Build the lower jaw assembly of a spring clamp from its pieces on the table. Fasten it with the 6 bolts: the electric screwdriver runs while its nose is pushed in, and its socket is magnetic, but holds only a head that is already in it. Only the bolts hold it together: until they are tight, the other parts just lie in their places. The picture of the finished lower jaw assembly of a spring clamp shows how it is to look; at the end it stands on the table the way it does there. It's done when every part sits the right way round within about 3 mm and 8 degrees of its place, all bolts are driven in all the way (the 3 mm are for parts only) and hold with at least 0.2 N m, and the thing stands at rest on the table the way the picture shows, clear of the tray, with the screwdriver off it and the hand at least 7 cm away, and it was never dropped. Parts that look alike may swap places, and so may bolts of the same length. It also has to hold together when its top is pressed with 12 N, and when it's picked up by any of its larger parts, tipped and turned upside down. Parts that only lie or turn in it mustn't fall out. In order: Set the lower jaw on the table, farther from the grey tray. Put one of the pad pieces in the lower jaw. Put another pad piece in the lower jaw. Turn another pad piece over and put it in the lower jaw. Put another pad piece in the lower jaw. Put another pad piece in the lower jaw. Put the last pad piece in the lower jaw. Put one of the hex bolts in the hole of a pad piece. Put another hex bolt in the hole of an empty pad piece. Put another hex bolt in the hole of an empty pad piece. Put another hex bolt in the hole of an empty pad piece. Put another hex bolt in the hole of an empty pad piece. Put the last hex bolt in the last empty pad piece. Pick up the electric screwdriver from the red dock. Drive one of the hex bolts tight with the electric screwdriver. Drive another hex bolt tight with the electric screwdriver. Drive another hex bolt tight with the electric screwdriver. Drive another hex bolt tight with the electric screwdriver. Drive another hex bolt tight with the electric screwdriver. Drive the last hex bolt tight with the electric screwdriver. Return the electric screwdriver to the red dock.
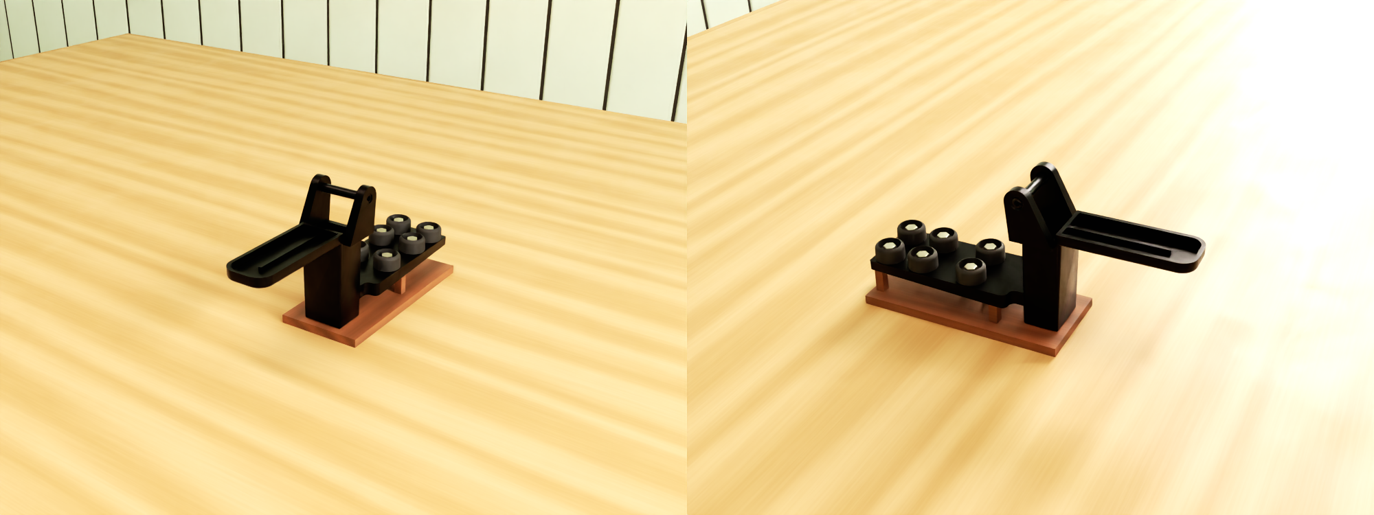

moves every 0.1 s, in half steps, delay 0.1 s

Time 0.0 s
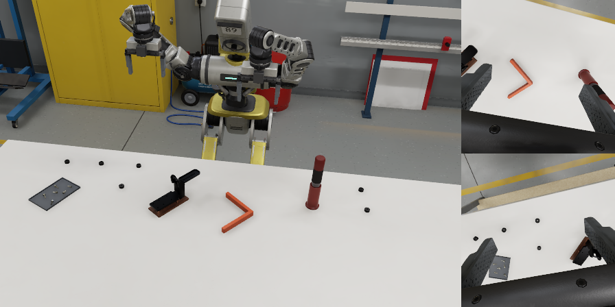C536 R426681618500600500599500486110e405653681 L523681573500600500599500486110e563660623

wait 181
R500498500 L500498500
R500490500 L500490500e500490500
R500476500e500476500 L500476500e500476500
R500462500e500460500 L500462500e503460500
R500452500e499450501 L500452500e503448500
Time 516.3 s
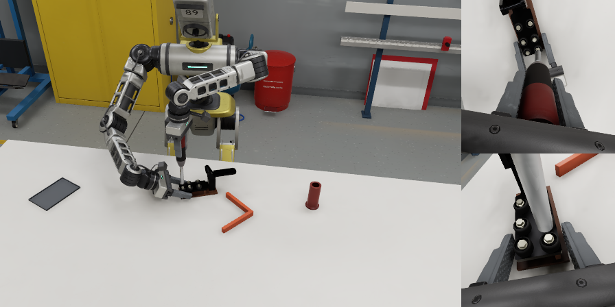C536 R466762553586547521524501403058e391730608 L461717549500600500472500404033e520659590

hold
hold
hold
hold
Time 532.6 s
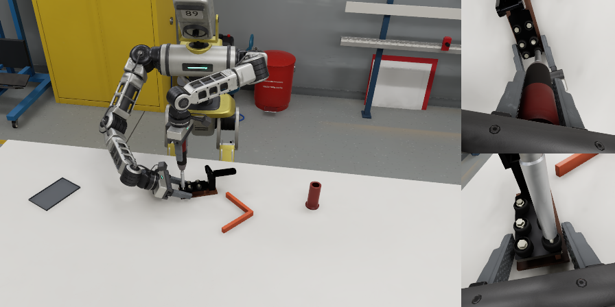C536 R466762553586547521524501403058e391731608 L462721548500600500472500404033e520661590

L499502504
L500504500
L500506500
L500506500
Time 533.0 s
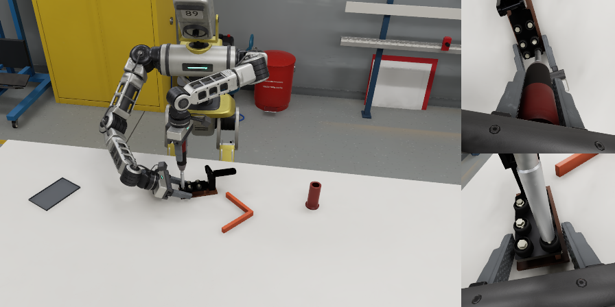C536 R466762553586547521524501403058e391731608 L461722549500600500472500404033e520661590

L501506501
L501508501
L500508500
L500508497
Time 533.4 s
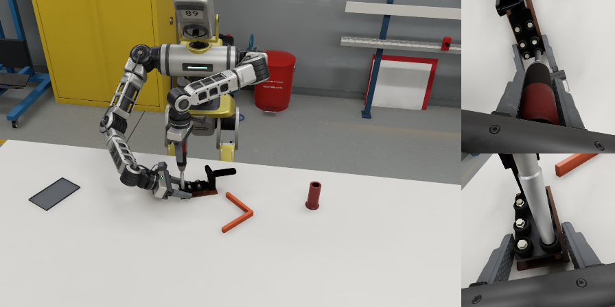C536 R466762553586547521524501403058e391731608 L461723549500600500472499404033e521661589

L501508499
L503510500
hold
L501510501
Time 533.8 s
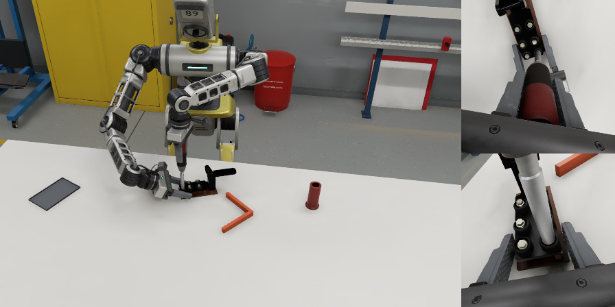C536 R466762553586547521524501403058e391731608 L461723549499600500472500404033e521662589

hold
L500510500
hold
L499510499
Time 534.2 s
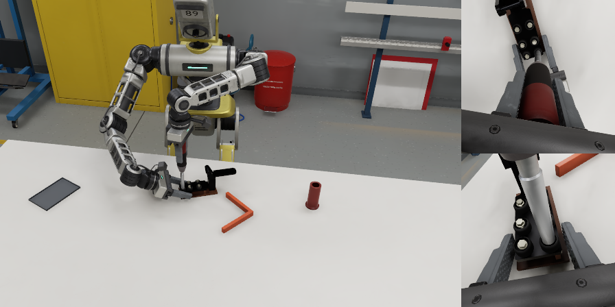C536 R466762553586547521524501403058e391731608 L461723549500600500472500404033e521662589

hold
L500512500
hold
hold
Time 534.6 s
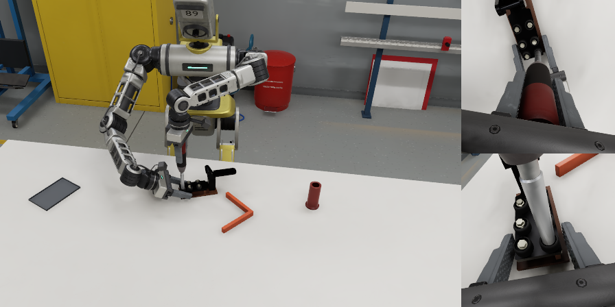C536 R466762553586547521524501403058e391731608 L461724549500600500472500404033e520662589

hold
hold
L500512500
hold
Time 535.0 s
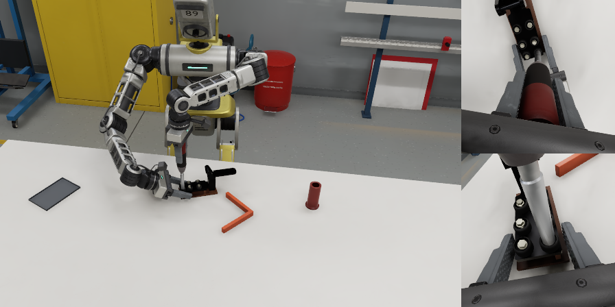C536 R466762553586547521524501403058e391731608 L461724549500600500472500404033e520662589

hold
L503512500
hold
hold
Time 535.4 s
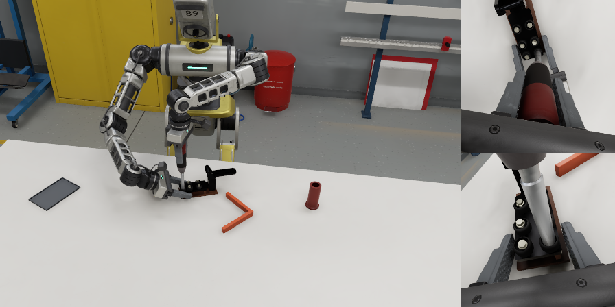C536 R466762553586547521524501403058e391731608 L461724549500600500472500404033e521662589

hold
hold
hold
hold
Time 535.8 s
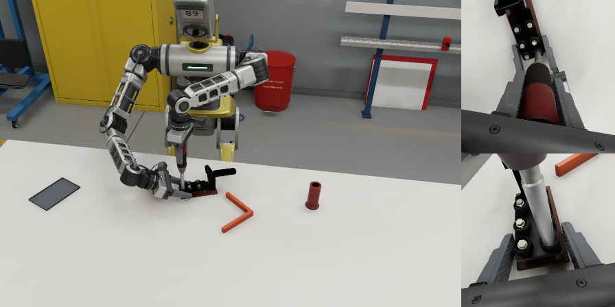C536 R466762553586547521524501403058e391731608 L461724549500600500472500404033e521662589

hold
L501512501
hold
hold
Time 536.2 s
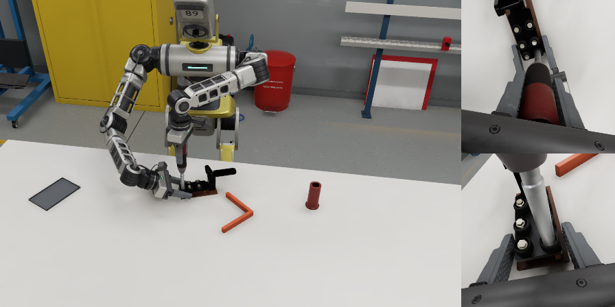C536 R466762553586547521524501403058e391731608 L461725549500600499472499404033e521662589

hold
hold
L500512500
hold
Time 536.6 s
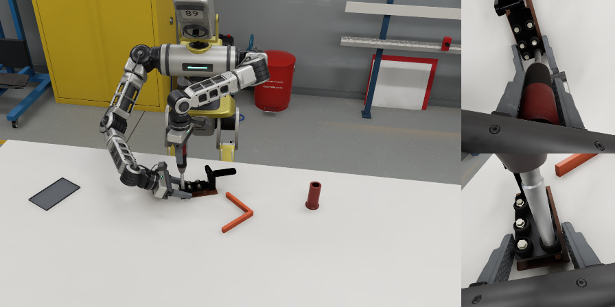C536 R466762553586547521524501403058e391731608 L461725549500600500472499404033e521662589

hold
hold
hold
hold
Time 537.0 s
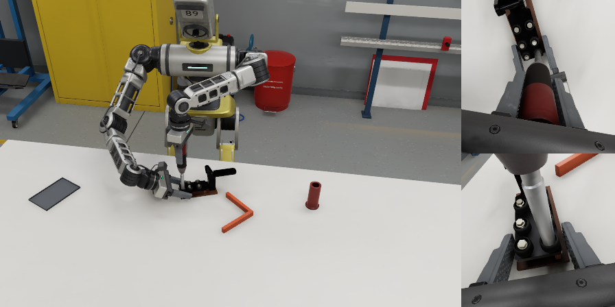C536 R466762553586547521524501403058e391731608 L461725549500600500472500404033e521662589

hold
hold
hold
hold
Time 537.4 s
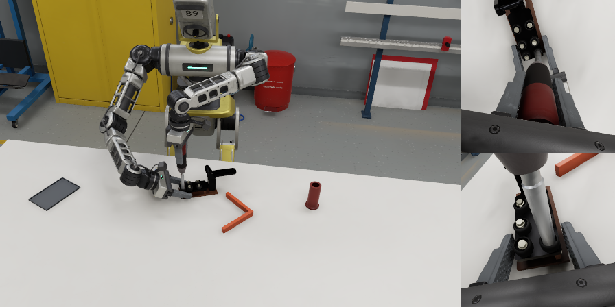C536 R466762553586547521524501403058e391731608 L461725549500600500472500404033e521662589

hold
hold
hold
hold
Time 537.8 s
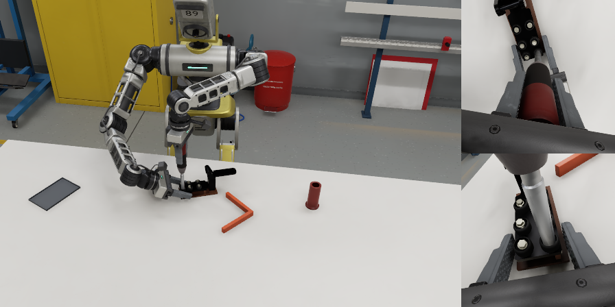C536 R466762553586547521524501403058e391731608 L461725549500600500472500404033e521662589

hold
hold
hold
hold
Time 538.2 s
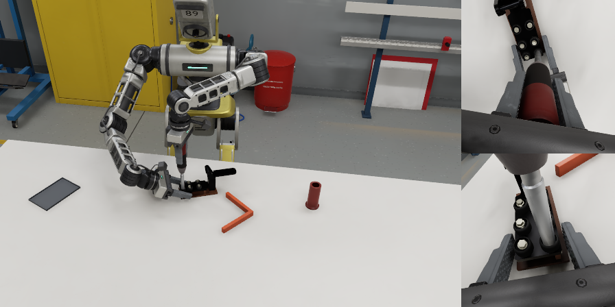C536 R466762553586547521524501403058e391731608 L461725549500600500472500404033e521662589

hold
hold
hold
hold
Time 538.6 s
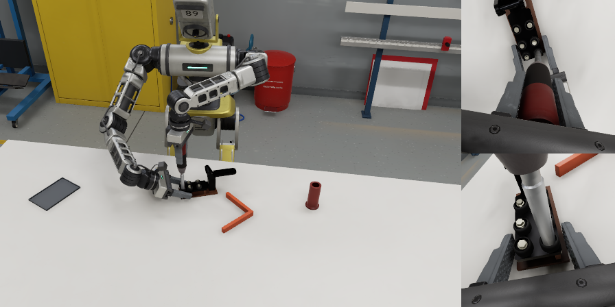C536 R466762553586547521524501403058e391731608 L461725549500600500472500404033e521662589

hold
hold
hold
hold
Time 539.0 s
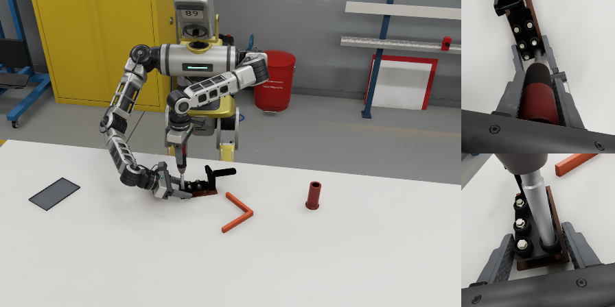C536 R466762553586547521524501403058e391731608 L461725549500600500472500404033e521662589

hold
hold
hold
hold
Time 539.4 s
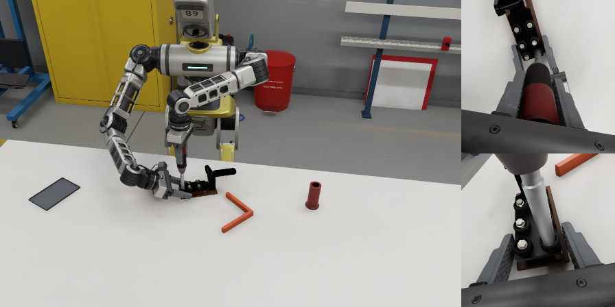C536 R466762553586547521524501403058e391731608 L461725549500600500472500404033e521662589

hold
hold
hold
hold
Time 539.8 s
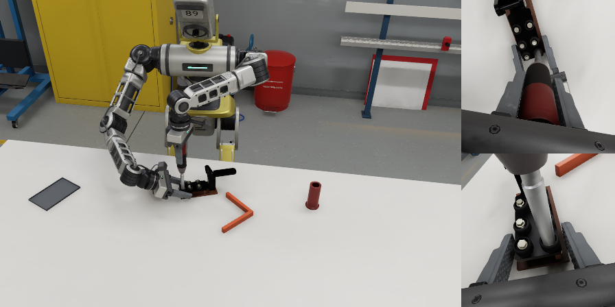C536 R466762553586547521524501403058e391731608 L461725549500600500472500404033e521662589

hold
hold
hold
hold
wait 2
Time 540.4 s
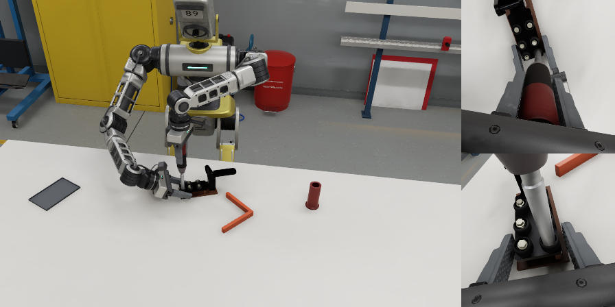C536 R466762553586547521524501403058e391731608 L461725549500600500472500404033e521662589

hold
hold
hold
hold
